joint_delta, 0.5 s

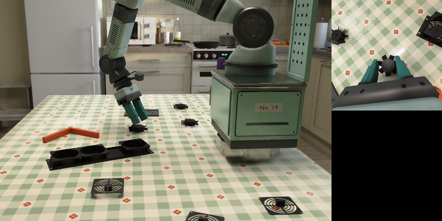R joints 19 61 -12 98 15 53 -10, 337 -206 50, -43 25 -87, 51 86 0, 47. Camera 362 1009 400, -10 -96 -25, -100 10 1

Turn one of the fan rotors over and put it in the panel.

R502520504490503490500495
